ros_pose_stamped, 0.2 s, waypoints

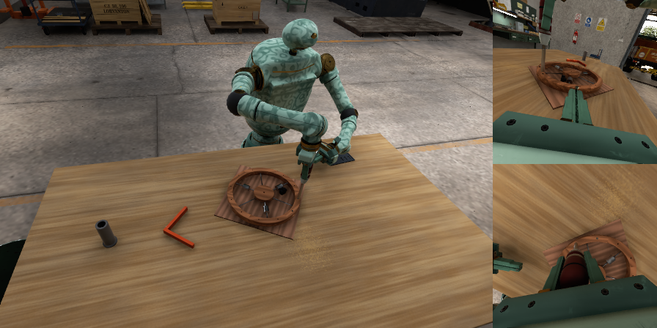R 631 -271 949, 9 6 -99, 52 -85 -1, 35. L 503 -112 842, 7 -99 -9, -100 -7 0, 2. Base. Camera 1128 -873 1631, -62 41 -66, 50 86 6
right_pose: {position: {x: 0.6313, y: -0.2708, z: 0.9492}, orientation: {x: -0.961, y: -0.271, z: -0.052, w: 0.018}}
right_gripper: {position: 0.0346}
left_pose: {position: {x: 0.5034, y: -0.1124, z: 0.8422}, orientation: {x: 0.538, y: -0.505, z: 0.494, w: 0.460}}
left_gripper: {position: 0.0017}
base: {forward: 0.0000, left: 0.0000, turn_left: 0.000}

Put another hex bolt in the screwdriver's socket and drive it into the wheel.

right_pose: {position: {x: 0.6289, y: -0.2717, z: 0.9534}, orientation: {x: -0.962, y: -0.267, z: -0.053, w: 0.014}}
right_gripper: {position: 0.0247}
left_pose: {position: {x: 0.5032, y: -0.1123, z: 0.8423}, orientation: {x: 0.538, y: -0.505, z: 0.494, w: 0.461}}
left_gripper: {position: 0.0001}
